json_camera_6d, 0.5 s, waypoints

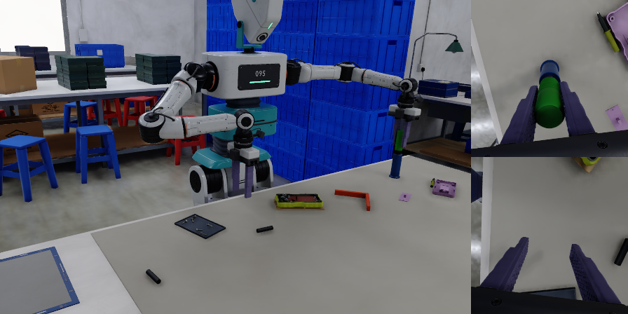R 22 119 1443, -2 95 31, 56 27 -78, 64. L 736 -61 1823, -3 95 31, 57 27 -78, 32. Base. Camera 1401, 3 -95 -31
{"right": {"position": [0.022, 0.119, 1.443], "rotation": [0.827, -0.159, 0.539, 0.561, 0.272, -0.782], "gripper": 0.064}, "left": {"position": [0.736, -0.061, 1.823], "rotation": [0.823, -0.152, 0.548, 0.568, 0.266, -0.779], "gripper": 0.032}, "base": [0.000, 0.000, 0.000]}

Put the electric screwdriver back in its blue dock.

{"right": {"position": [0.022, 0.119, 1.443], "rotation": [0.827, -0.159, 0.539, 0.561, 0.271, -0.782], "gripper": 0.064}, "left": {"position": [0.736, -0.057, 1.824], "rotation": [0.823, -0.151, 0.548, 0.567, 0.264, -0.780], "gripper": 0.064}, "base": [0.000, 0.000, 0.000]}
